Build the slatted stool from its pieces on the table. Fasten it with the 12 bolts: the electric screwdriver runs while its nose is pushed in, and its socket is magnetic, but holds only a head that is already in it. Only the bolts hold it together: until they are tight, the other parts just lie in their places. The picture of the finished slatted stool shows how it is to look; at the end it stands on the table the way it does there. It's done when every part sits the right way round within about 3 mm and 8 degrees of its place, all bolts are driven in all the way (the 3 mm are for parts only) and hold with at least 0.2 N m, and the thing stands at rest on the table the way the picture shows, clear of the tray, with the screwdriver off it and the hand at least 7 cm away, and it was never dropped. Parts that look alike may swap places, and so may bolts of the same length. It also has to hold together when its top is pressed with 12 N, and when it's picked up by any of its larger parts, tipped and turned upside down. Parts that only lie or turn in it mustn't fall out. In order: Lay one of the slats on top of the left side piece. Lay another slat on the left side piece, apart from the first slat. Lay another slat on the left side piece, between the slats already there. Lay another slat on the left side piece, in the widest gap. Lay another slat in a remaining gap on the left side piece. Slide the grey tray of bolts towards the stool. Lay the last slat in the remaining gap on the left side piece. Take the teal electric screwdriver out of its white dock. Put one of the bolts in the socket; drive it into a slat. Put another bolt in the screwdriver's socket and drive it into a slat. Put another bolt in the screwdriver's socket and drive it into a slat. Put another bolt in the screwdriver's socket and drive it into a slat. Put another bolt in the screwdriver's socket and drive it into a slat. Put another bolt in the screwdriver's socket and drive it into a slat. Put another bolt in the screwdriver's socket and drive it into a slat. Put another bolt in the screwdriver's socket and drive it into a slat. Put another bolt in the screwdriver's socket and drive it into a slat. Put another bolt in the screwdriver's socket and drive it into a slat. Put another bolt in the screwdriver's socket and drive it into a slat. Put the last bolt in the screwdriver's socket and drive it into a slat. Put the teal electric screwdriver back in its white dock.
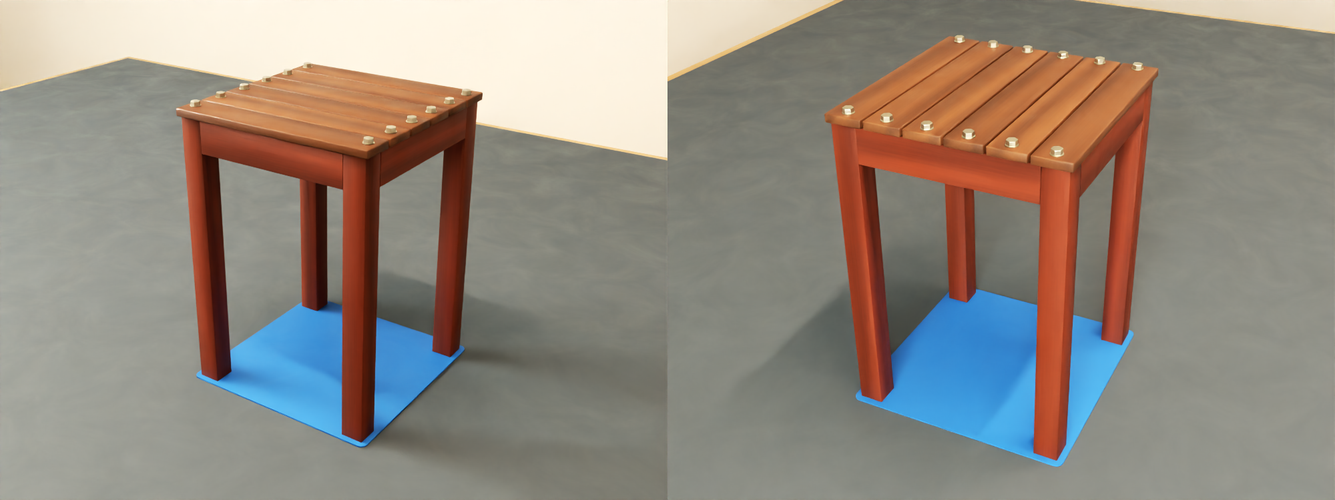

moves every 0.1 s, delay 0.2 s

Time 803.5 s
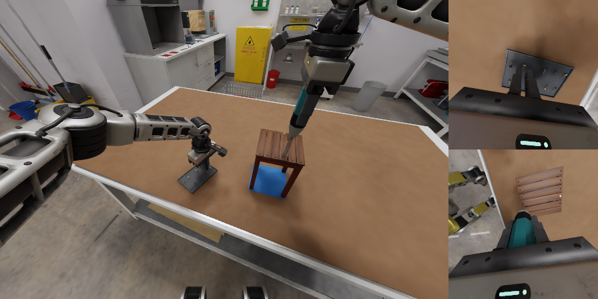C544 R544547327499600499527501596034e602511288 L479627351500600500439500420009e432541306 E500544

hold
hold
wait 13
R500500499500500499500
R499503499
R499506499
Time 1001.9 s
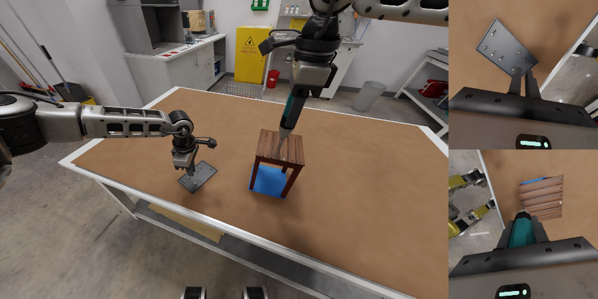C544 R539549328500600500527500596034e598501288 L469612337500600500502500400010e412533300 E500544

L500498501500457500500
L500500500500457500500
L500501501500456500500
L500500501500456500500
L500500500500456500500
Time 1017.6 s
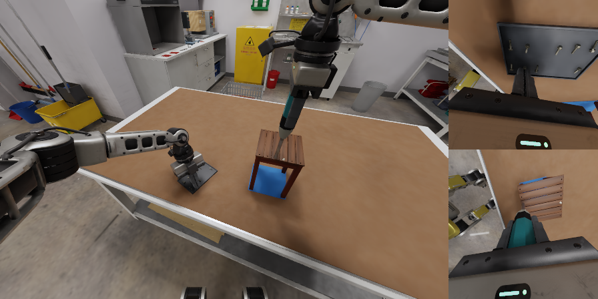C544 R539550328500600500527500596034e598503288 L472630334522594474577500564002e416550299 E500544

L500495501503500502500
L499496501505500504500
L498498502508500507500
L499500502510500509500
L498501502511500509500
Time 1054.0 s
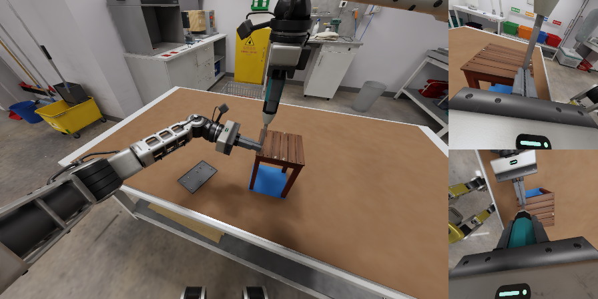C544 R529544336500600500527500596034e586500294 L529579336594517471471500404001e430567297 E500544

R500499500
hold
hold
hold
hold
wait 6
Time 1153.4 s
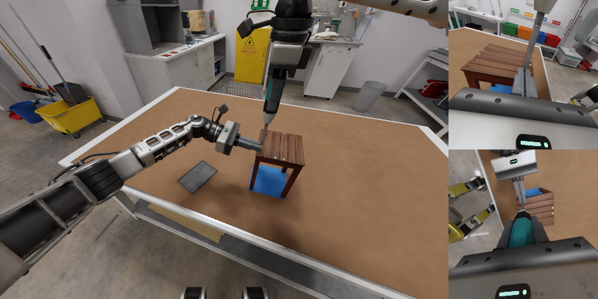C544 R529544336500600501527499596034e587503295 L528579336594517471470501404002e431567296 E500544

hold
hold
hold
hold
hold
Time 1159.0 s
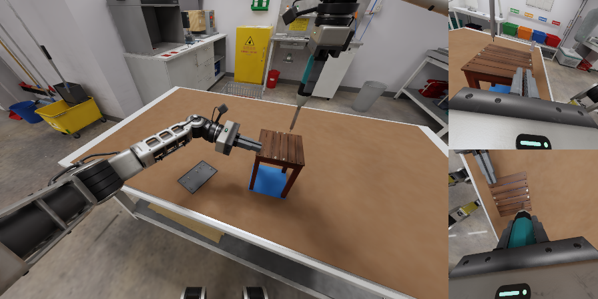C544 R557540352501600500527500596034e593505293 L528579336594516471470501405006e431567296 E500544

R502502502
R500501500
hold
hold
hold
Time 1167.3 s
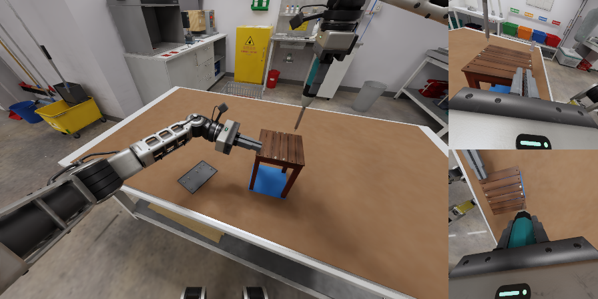C544 R560542354501600500527500596034e593506293 L528578336594517471470501405006e430567296 E500544

R499501500 L496497501
R498503501 L492496502
R498504501 L488495503
R499504501 L486494504
R499504500 L486494505
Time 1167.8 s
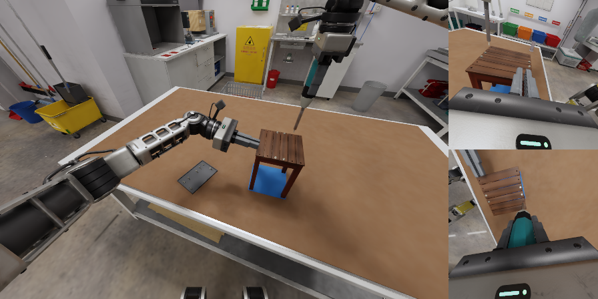C544 R560543355501600500527500596034e593507293 L525576337594517471470501405006e428566297 E500544

R499503500 L488494504
R499501500 L491496503497500501500
R500500500 L495498501484497505500
R500500500 L498499500471495509500
R500500500 L500500499464494511500
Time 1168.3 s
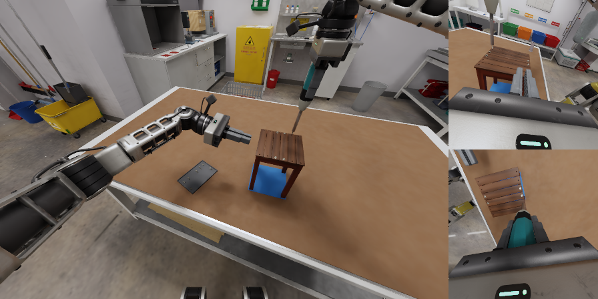C544 R559545355501600500527500596034e593508294 L519574339594517471473484405006e425564297 E500544

R500500500 L500500500462493512500
L500500500462493512500
L500499500462493511500
L500499500462493511500
L500500500462493512500
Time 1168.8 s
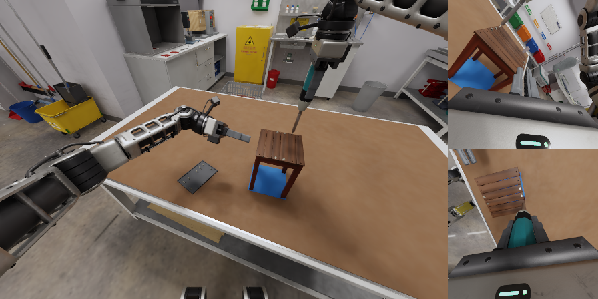C544 R559546355501600500527500596034e593508294 L519574339594516471492427432006e424560298 E500544

L500500500463494512500
L499500499465494511500e497489503
L497503500477495509500
L495505501491496506500
L491509502498495507500
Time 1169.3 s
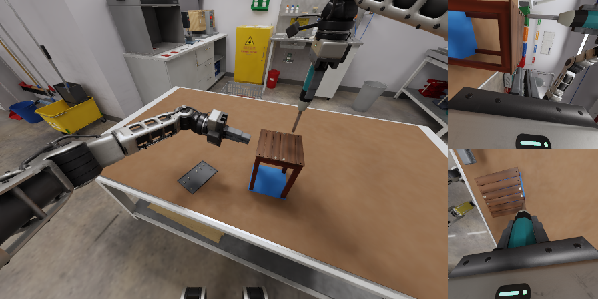C544 R559546355501600500527500596034e593508294 L519574339594517471514402487006e422556299 E500544

L487511502498494510500
L483515502497492513500
L481518502497491515500
L481519502497491516500
L481519502497491516503
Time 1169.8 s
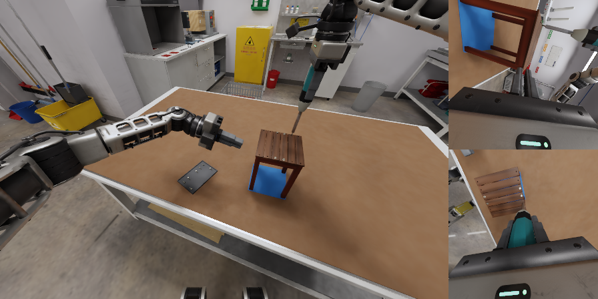C544 R559546355501600500527500596034e593508294 L512582340592535482535406496006e413551297 E500544

L480519501497491516500
L479519500496490516500
L478519501496490516500
L478519501497491516500
L479518501497491516500
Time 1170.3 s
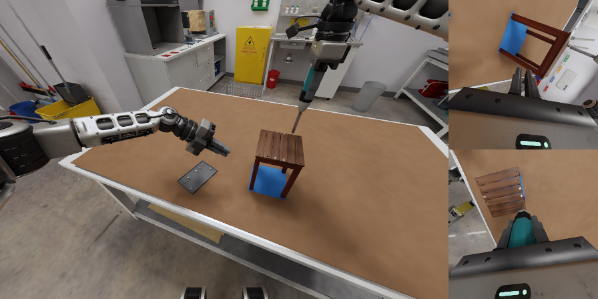C544 R559546355501600500527500596034e593508294 L501592341580560494560421510008e406541296 E500544

L479518501496490516500
L479518501496490516500
L479519501496491516500
L479519501496491516500e509479505
L479518501497491516500
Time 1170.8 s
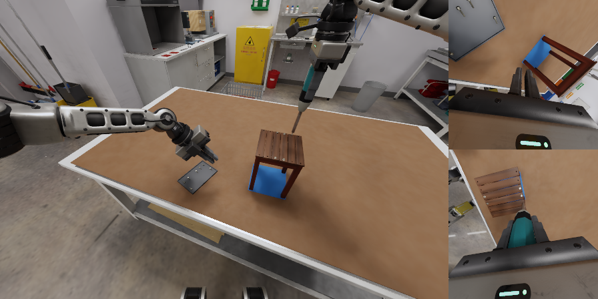C544 R559546355501600500527500596034e593508294 L488603342557582502578445529008e406531297 E500544

L479517500497491516500
L478517500496490516500
L477517500496490516500
L477517500496491516500e510498505
L477516499497491516500e506507504
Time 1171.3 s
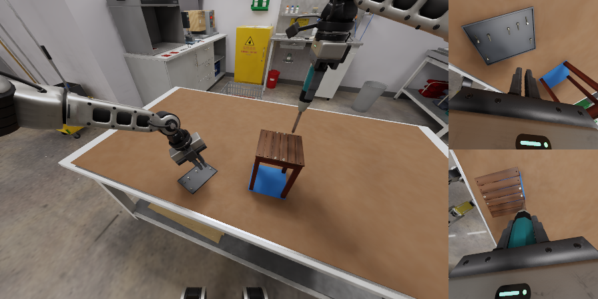C544 R559546355501600500527500596034e593508294 L477612342533594504584469545008e412522300 E500544

L476517499497490516500e505511503
L478516499497491514500e506512503
L482514499497493512500
L487513500498495509500e508508504
L492513500499497506500
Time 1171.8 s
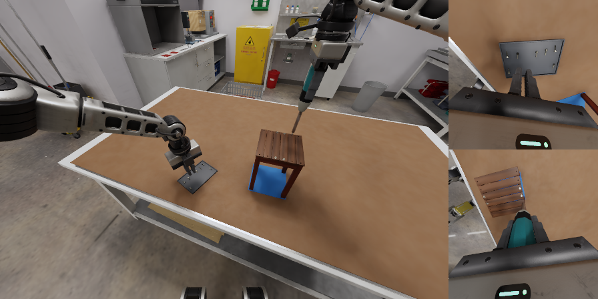C544 R559546355501600500527500596034e593508294 L466620341506600501580494559008e416526302 E500544

L496513499499498503500e503512501
Re499501499 L499512499
L500508500e500509500
L501505500
hold
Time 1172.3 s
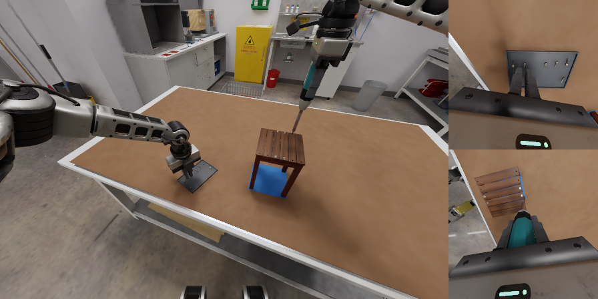C544 R559544355501600500527500596034e593507293 L464625342500600500578500562008e418530303 E500544

hold
L500500500
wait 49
R499499499
R499499498
R499499497501500500500
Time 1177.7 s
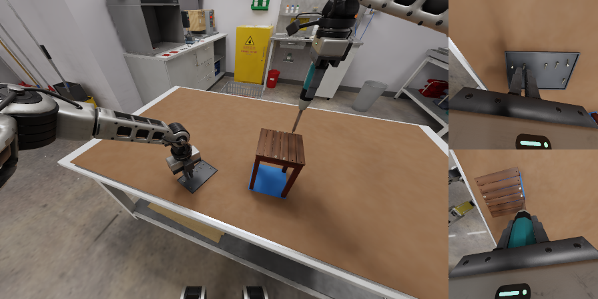C544 R559545355501600500527500596034e593507294 L464626341500600500579500562008e417531303 E500544

hold
hold
hold
hold
R500498500
hold
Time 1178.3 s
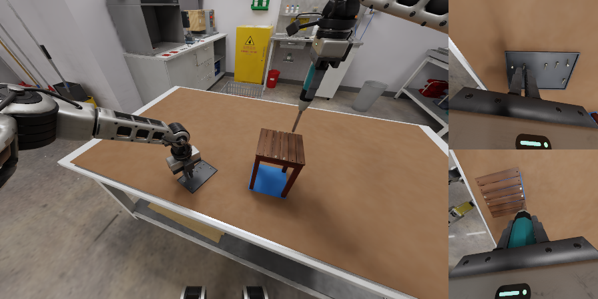C544 R559545354501600501527499596034e594507293 L464626341500600500579500562008e417531303 E500544

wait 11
R500501500
R500503500
hold
R500502500
hold
hold
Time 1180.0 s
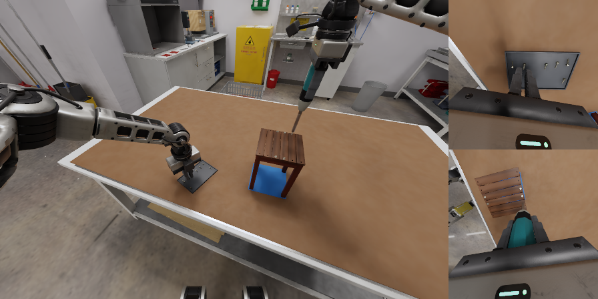C544 R559545355501600501527499596034e594507293 L464626341501600500579500562008e418531303 E500544

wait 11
R500501500
R500500500
R500499500
R500498500
R500497500
R500496500
R500495500
hold
hold
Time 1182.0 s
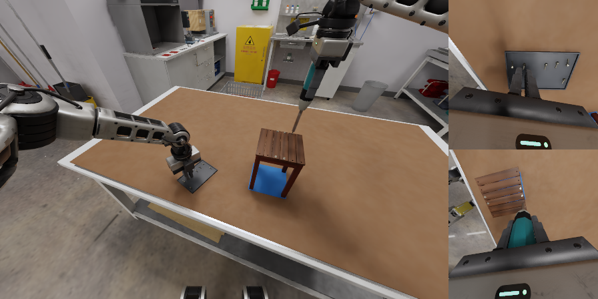C544 R559544354501600501527499596034e593507293 L464626341500600500579500562008e417531303 E500544

hold
hold
hold
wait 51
R500500500
R501501500500500501500
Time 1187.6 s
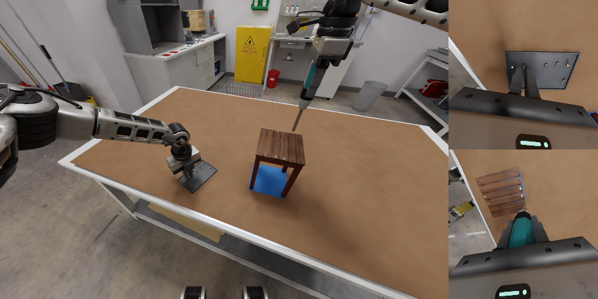C544 R559544355501600501527499596034e593507293 L464626341500600500579500562008e417531303 E500544

R501501500
hold
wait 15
R500499499
R500501500
R500503500
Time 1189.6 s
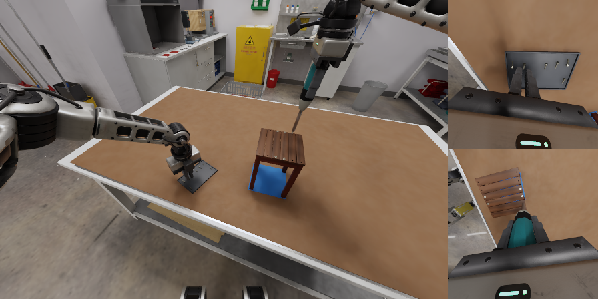C544 R559545355500600501527499596034e594507293 L464626341500600500579500562008e417531303 E500544

hold
R500500500
hold
hold
hold
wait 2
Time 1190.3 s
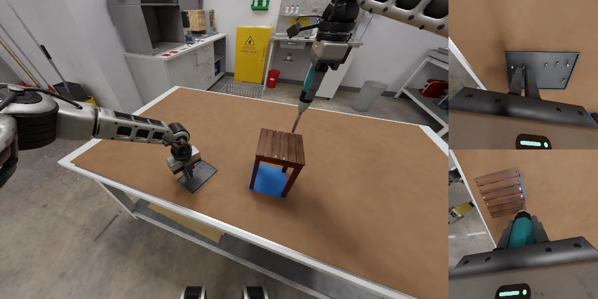C544 R559546355500600501527499596034e594508293 L464626341500600500579500562008e417531303 E500544

hold
hold
hold
hold
hold
hold
hold
hold
hold
hold
hold
R499499500
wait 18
R500502500
R500507500
R500508500
hold
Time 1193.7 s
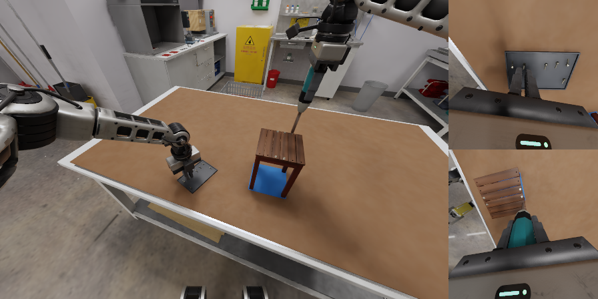C544 R559547355500600501527499596034e594508293 L464626341501600500579500562008e417531303 E500544

hold
hold
hold
hold
hold
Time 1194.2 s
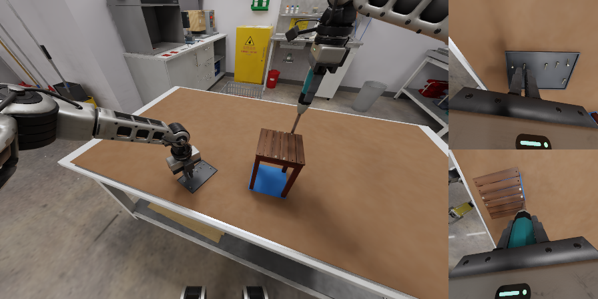C544 R559548355500600501527499596034e594509293 L464626341501600500579500562008e418532303 E500544

hold
hold
hold
hold
hold
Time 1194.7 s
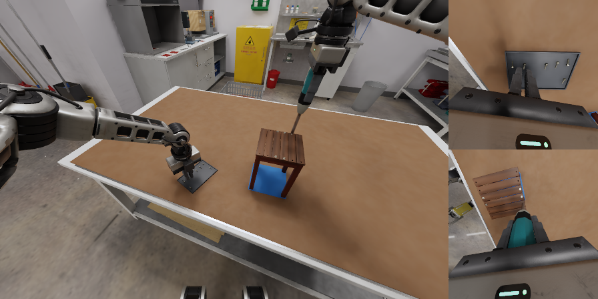C544 R559548355500600501527499596034e594509293 L464626341501600500579500562008e418532303 E500544

hold
hold
hold
hold
hold
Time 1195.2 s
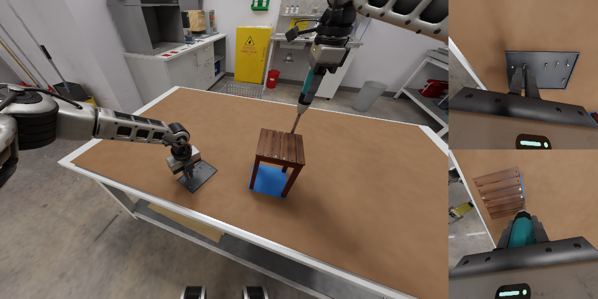C544 R559548355500600501527499596034e594509293 L464626341501600500579500562008e418531303 E500544

hold
hold
hold
hold
hold
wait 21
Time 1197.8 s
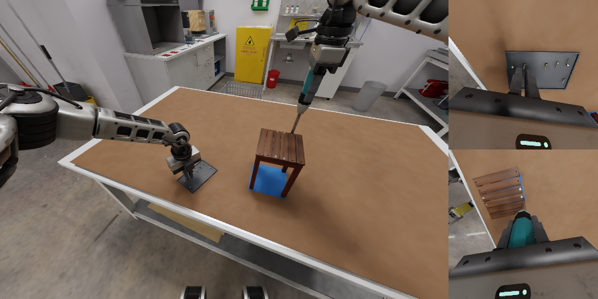C544 R559548355500600501527499596034e594509293 L464626341501600500579500562008e418531303 E500544

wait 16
L500505500500497501500
L500512500500493501500
L501514500500493500500
L500508501500496500500
L500502501
hold
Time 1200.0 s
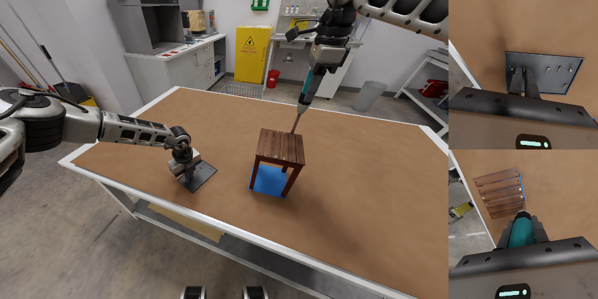C544 R559548355500600501527499596034e594509293 L464630341500600500573500568008e419534303 E500544

hold
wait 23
R500504500 L500501500500500500492
hold
R500505500
hold
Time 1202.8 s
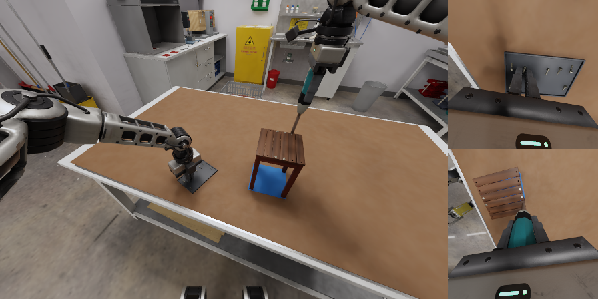C544 R559548355500600501527499596034e594509293 L464630342500600500573500568002e419534303 E500544

R499505501
R499505501
R500506500
hold
L500500500
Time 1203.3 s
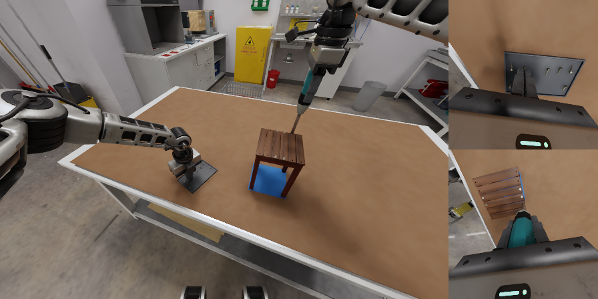C544 R559548355500600501527499596034e594509293 L464630342500600500573500568002e419534303 E500544

L500497500
R500506500 L500493500
L501489501
R500505501 L501486501
R500505501 L500484501
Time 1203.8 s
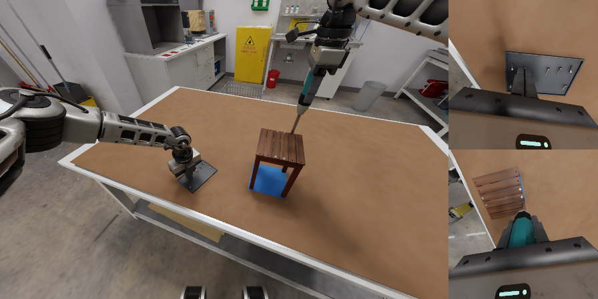C544 R559549355500600501527499596034e595509293 L464628341500600500573500568002e418532303 E500544

L500485501
L501488500
L500493500500509500500
L500497500500526500500
L500499500500538500500
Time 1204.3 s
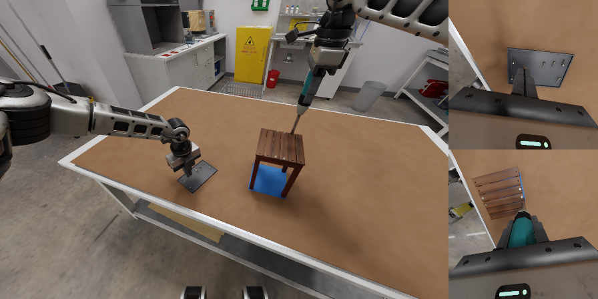C544 R559549355500600501527499596034e594509293 L464621342500600500574500567002e417528303 E500544

L500500500500542500500
L500500500500542500500
L500501500500542500500
L500501500500542500500
L500500501500542500500
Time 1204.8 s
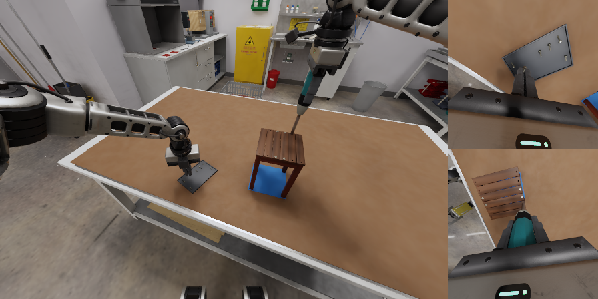C544 R559549355500600501527499596034e594509293 L464620341500600500600500503002e415530302 E500544

L500500501500542500500
L499501501500542500500
L501500500500533499500e500499500
Re502503501 L504497500500518498500
L509494500501508495500
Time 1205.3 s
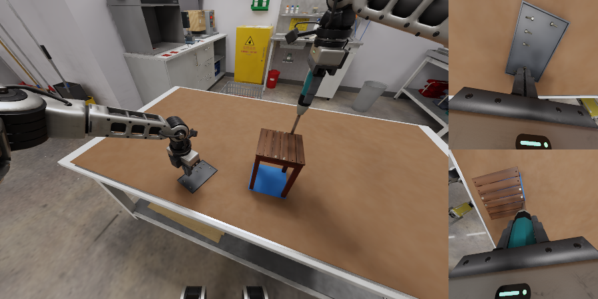C544 R559549355500600501527499596034e595509293 L464621341500600500574500433002e415531302 E500544

L513491500502506491500
L517487501503507488500
L521486500503508486500
L523485500503509485500
L523484500503509484500
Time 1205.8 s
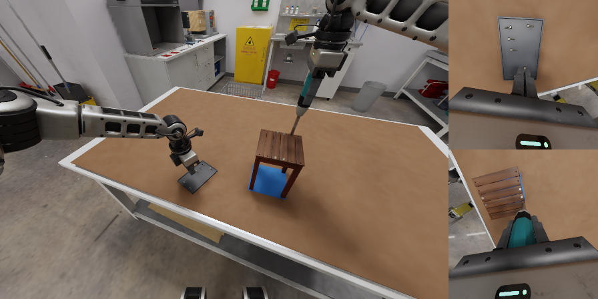C544 R559550355500600501527499596034e595510294 L470617341515599503560493421002e410531300 E500544

L522483500504509484500
L522482500504510484500
L522483500503510484500
L522483499503510484500
L522483500504509484500
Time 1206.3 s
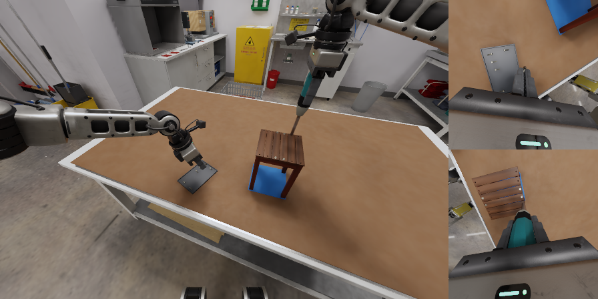C544 R559550355500600501527499596034e595510294 L483607341543590504542483411002e405535297 E500544

L522482501504509484500
L522482501503509484500
L522482499503510484500
L523482498504510485500
L522481499504509485500
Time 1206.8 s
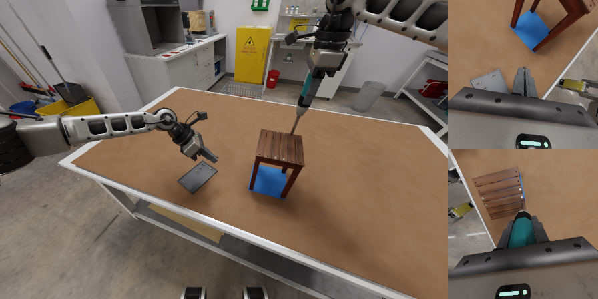C544 R559550355500600501527499596034e595510294 L494598341568573499520480404002e404543295 E500544

L521481499503509484500
L520481499503510484500
L521481499504510484500
L522481498504509484500
L521481497503509484500
